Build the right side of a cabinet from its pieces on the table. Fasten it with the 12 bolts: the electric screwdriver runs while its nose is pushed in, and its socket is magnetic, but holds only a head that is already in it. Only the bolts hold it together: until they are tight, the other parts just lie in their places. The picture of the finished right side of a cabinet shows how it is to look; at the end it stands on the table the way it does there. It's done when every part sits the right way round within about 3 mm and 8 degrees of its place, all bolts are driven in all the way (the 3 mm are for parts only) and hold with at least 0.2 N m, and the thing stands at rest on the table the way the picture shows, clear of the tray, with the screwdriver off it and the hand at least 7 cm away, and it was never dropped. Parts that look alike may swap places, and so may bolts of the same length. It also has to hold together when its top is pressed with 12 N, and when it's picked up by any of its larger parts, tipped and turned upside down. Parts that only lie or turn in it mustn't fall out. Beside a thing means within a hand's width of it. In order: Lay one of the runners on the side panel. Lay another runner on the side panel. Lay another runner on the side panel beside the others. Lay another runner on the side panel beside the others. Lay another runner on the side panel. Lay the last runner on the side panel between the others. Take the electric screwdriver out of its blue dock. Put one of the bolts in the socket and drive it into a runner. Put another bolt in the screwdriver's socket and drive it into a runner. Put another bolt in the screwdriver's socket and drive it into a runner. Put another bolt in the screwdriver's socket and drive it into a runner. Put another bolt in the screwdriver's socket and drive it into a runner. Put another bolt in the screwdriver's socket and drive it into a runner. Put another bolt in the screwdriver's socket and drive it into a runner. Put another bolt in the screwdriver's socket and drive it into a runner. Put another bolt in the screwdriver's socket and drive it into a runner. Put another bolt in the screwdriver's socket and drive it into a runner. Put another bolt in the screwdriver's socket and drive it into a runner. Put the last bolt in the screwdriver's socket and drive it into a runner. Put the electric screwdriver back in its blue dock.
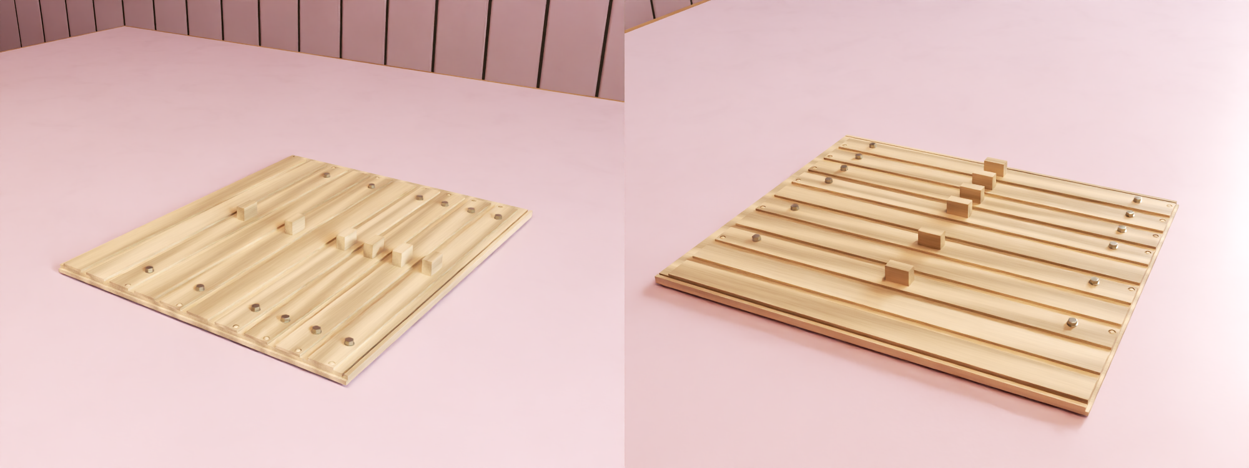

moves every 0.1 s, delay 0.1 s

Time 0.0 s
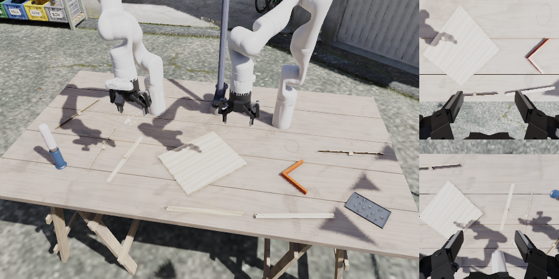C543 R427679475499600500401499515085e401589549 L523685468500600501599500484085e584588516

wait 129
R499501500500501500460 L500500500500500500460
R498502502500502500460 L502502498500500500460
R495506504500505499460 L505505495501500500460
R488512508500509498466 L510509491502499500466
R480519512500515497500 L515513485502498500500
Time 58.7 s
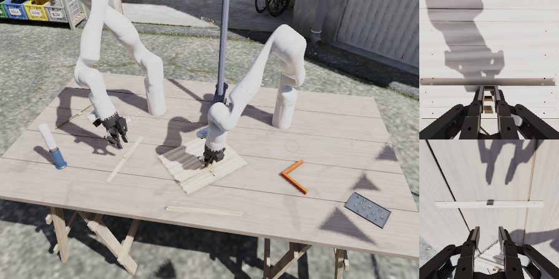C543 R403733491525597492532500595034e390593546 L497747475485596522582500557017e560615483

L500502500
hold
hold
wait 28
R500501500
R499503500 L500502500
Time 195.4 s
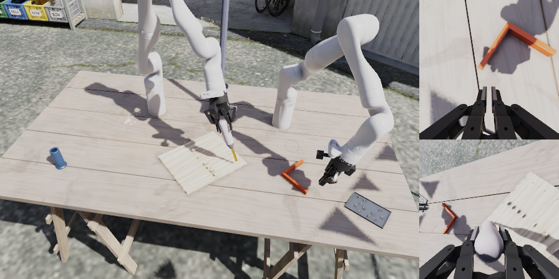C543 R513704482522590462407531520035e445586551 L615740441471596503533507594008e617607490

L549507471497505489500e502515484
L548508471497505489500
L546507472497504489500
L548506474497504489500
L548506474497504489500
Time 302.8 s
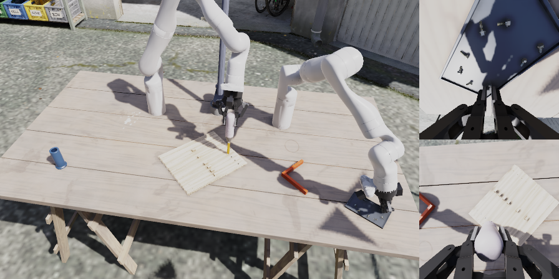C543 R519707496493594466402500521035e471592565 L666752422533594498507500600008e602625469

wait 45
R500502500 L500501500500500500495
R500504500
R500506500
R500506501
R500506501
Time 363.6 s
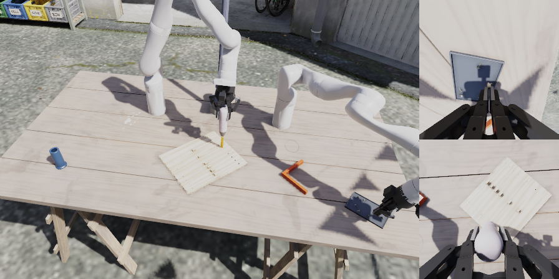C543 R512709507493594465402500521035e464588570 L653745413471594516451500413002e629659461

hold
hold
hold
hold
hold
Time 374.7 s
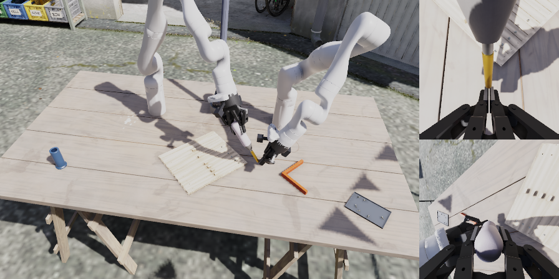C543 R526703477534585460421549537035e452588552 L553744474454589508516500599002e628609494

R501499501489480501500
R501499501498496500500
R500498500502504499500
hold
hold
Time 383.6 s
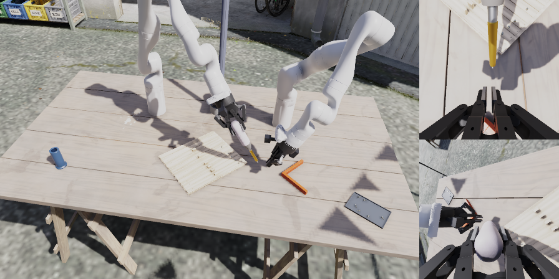C543 R526702480541582459411546503035e446587551 L563742470457590506522504597008e633607499

R494496523503504514500 L531493479490511495500
R494495525503504516500e519499521 L533494478490512494500
R494496526503504517500e523501519 L531495480491512494500
R494497527503504517500e525503516 L530497481492511494500
R495499527503504517500e529506514 L530499481493510494500
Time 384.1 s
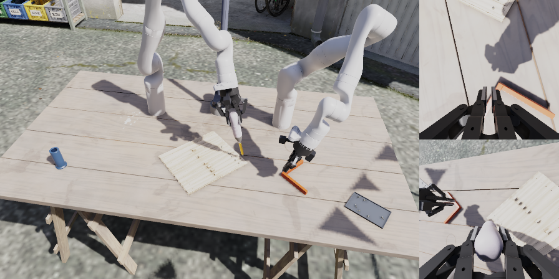C543 R523701493513592463402519511035e456587561 L580739460466594498543518589008e636605505

R495500528503504518500e534509514 L530500480492511493500
R494500530503504519500e538512515 L531501480492511493500
R495501531503504520500e540515515 L533501478492512492500
R494503529503504520500 L539502474491515491500
R494505527503504519500 L545502471489517489500
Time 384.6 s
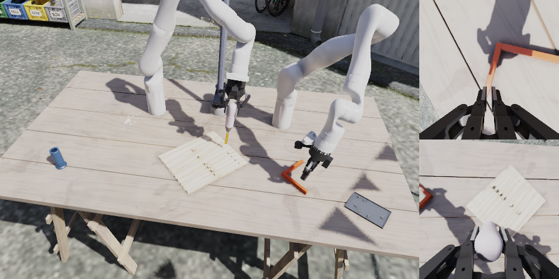C543 R520701508479593468403485518035e474593567 L597740448477597490564523573008e640607507

R495506521502503514500 L548503468489518488500
R496507513501502509500 L546503467490518488500
R497505505 L548504468491518487500
R499503502 L549504469491518486500
R500500501 L547505470492518486500
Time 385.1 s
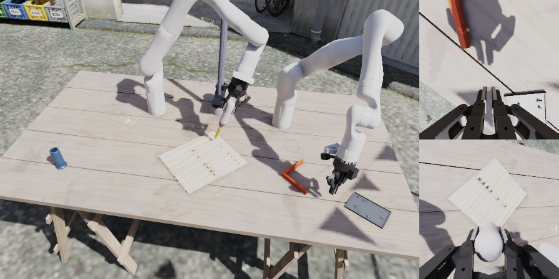C543 R518704514465589471407471521035e482597568 L623742431493597478589517543008e646611506

R500499501500500501500 L546506472493516487500
L540509476494514488500
L533510480495512489500
L521510486496508492500
L512509492498504496500
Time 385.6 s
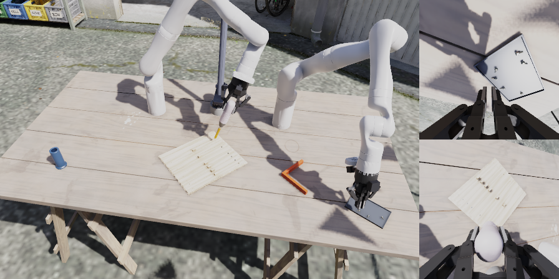C543 R518704514465589471407470521035e482597568 L642746420505595469598501519008e650617502

L504508497499502498500
L502505499
hold
L500500500
R500499500
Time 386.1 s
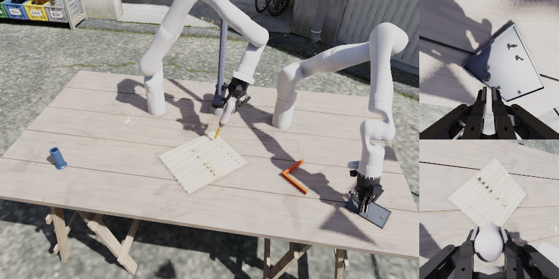C543 R518704514465589471407470521035e482597568 L643749419506594468598500518008e650618501

hold
hold
hold
R500499500
hold
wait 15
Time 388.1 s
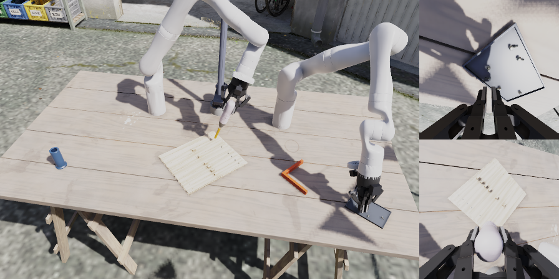C543 R518704514465589471407470521035e482597568 L643749419506594468598500518008e649618501

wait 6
L500500500500500500503
R502501501 L500500500501500500500
R503504503 L500500500503501500500
R504506504 L500499500507502501500e504508495
R502506503 L499499501511503501500
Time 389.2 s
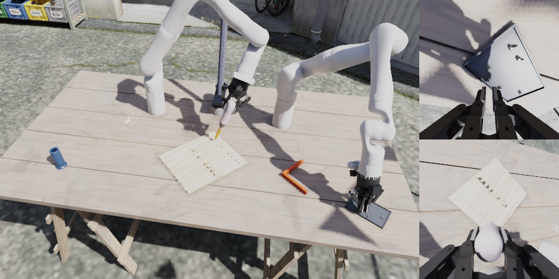C543 R519705515465589471407470521035e484598568 L643749419506595470599499517011e650620500

R501504502 L497499500513505502500
R500503500 L496500500515505502500
L499501501515504502500
R499501499 L496502500513504502500
R500501499 L499504501510503502500
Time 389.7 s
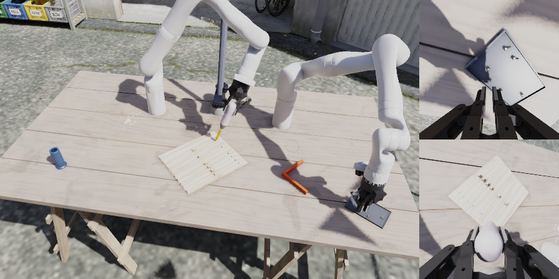C543 R519708515465589471407470521035e484599568 L642748419501600494600499509011e652629491

R500501499 L498503500506502501500
R500501499 L500503500503501500500
hold
R499499500500500499500
R496498501499500496500
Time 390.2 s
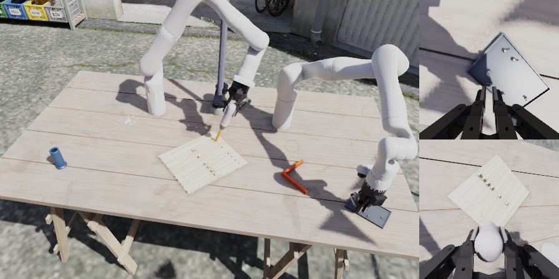C543 R519709515465589471407470521035e484599568 L642749419500600501600500506011e651632488

R491498502498500493500
R486497504498500490500e470481511
R482497504497500488500
R480496505497500487500
R480497504498500488500
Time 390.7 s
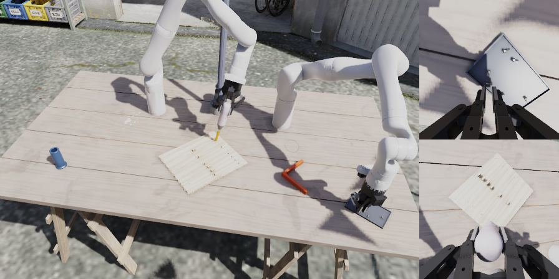C543 R512707516479592468403485521035e468589572 L642749419500600501600500506011e652632488

R482498503498500490500
R485500502499500492500
R491501501499500495500
R495501500
hold
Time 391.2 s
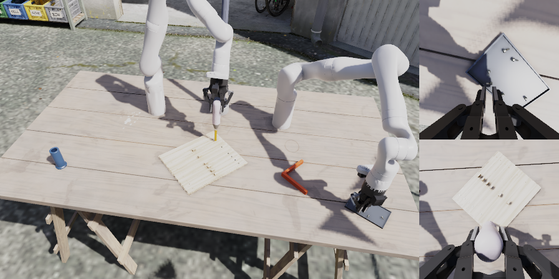C543 R505707518493594466402500521035e454584574 L642749419500600501600500506011e651632488

R499501500500500500500
hold
hold
hold
hold
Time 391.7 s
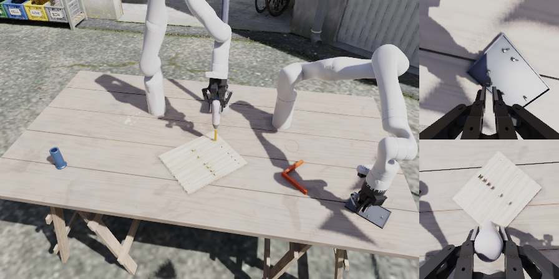C543 R504707518493594466402501521035e454584574 L642749419500600501600500506011e651632488

hold
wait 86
R500503500 L499501502
R500505500 L499501504500501500500
R500506501 L500502510500502500500
R500506501 L500503516500503500500
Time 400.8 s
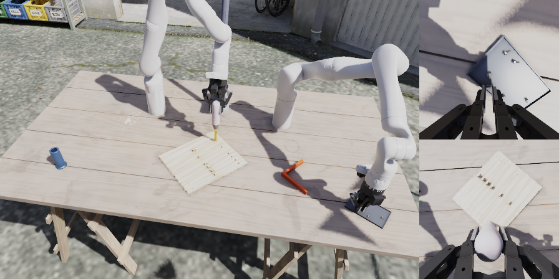C543 R505708518493594466402501521035e455585574 L642750421500600501600500505011e652632489

L499505517500503500500
L499505513
R499506500 L499505507500501500500
L500507504
L500506501
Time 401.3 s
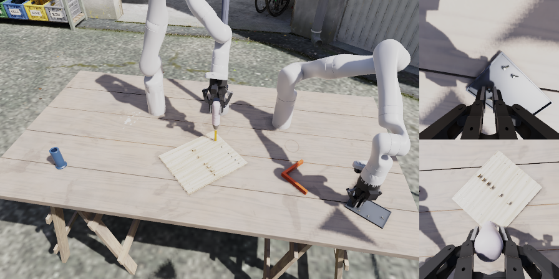C543 R505708518493594466402500521035e455585574 L641752427500600501600500501011e653630492

L500505500
R500506500
hold
hold
R499506500
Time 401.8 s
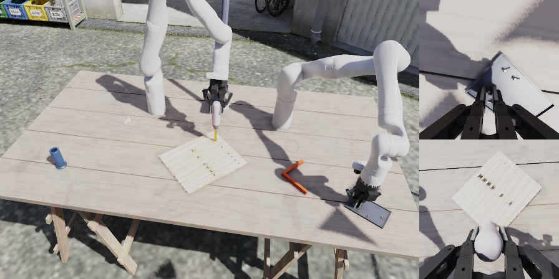C543 R505708518493594466402500521035e455585574 L641753427500600501600500501011e654630492

hold
hold
R500506500
hold
R500506500
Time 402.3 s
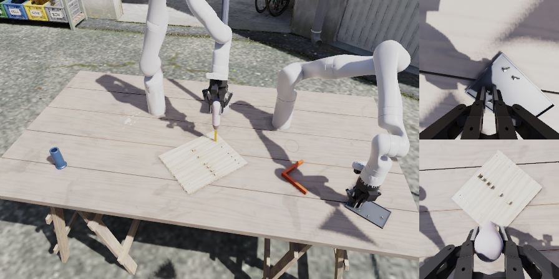C543 R505708518493594466402500521035e456585574 L641753427500600501600500501011e654630492

R499506500
hold
hold
hold
hold
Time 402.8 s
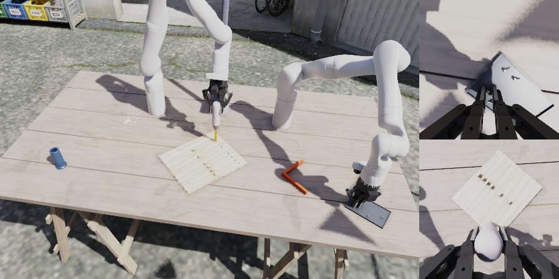C543 R505709518493594466402500521035e456585574 L641753427500600501600500501011e654630492

hold
hold
hold
hold
hold
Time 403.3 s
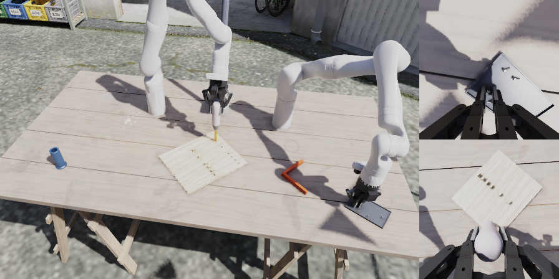C543 R505709518493594466402500521035e456585574 L641753427500600501600500501011e654630492

hold
hold
hold
hold
hold
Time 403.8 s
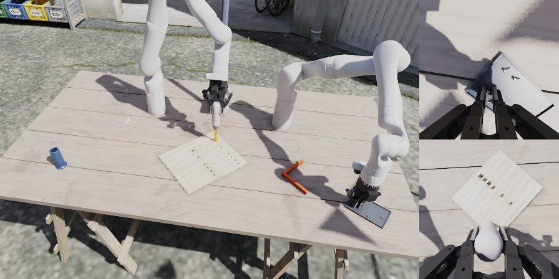C543 R505709518493594466402500521035e456585574 L641753427500600501600500501011e654630492

hold
hold
hold
hold
hold
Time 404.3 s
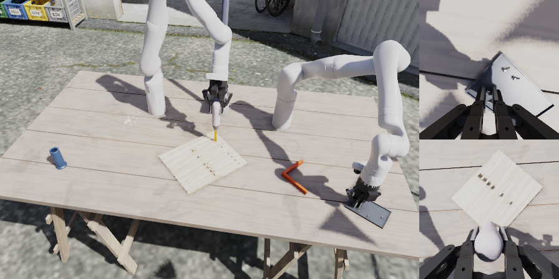C543 R505709518493594466402500521035e456585574 L641753427500600501600500501011e654630492

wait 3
L500502500500500500494
R500502500 L500502500500500500494
R500499500 L500502500500500500494
R502497500500500501500 L500502500500500500492
R504498500500500502500 L500499500
R507500500500500504500
R510500499501500506500 L500502500
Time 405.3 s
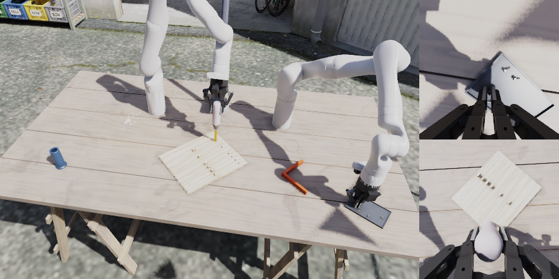C543 R506708518491594466402498521035e458586574 L641753427500600501600500501006e654630492

R513500498501500508500 L500501500
R514501498502500508500 L500499500
R514501498502500508500 L499495500
R515502498501500508500 L499489499
R515502498501500508500 L500486499
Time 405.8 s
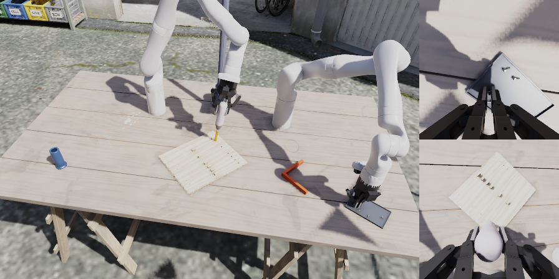C543 R512708516476592469404483521035e474592570 L641752427500600501600500501006e653629492

R514503498501500508500e531517498 L501486499
R513503497501500507500 L501489500
R512503498501499507500 L501493500
R510502498500499506500 L500498501
R508501499500499504500
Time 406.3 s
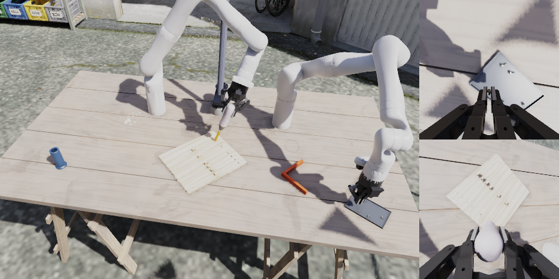C543 R519710515463588471408468521035e488601568 L642747427500600501600500501006e653627494

R506499498500500503500
R505498498500500502500
R503496499500500502500
R502494499500500502500
R501493500
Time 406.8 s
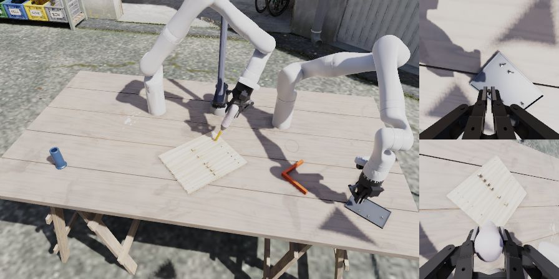C543 R522710515458586471409463520035e492604567 L642746427500600501600500501006e653627494

R501494500
R500494499500501499500
R500491496499503498500
R501489491498507495500
R502489487497511491500
